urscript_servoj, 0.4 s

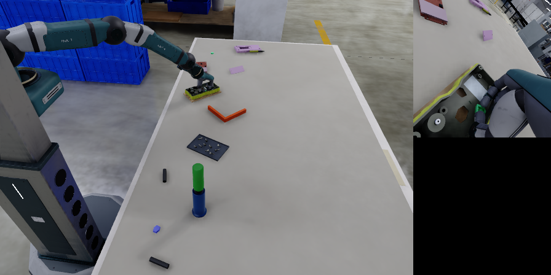R joints 49 86 44 15 -3, 559 -558 773, -4 -1 -100, 69 -73 -2, 4, tips 17 33 106, 18 59 108, 6 44 66. Torso joints 710. Base. Camera -666 -729 1551, 74 10 -66, 14 -99 0
servoj([0.8590, 1.5001, 0.7601, 0.2547, -0.0562])
rq_move(246)
set_thumb([0.017, 0.033, 0.106])
set_index([0.018, 0.059, 0.108])
set_middle([0.006, 0.044, 0.066])
set_torso([0.710])
set_base([0.000, 0.000, 0.0000])

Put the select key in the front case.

servoj([0.8603, 1.5095, 0.7402, 0.2659, -0.0573])
rq_move(253)
set_thumb([0.017, 0.034, 0.104])
set_index([0.019, 0.055, 0.106])
set_middle([0.006, 0.044, 0.067])
set_base([0.000, 0.000, 0.0002])
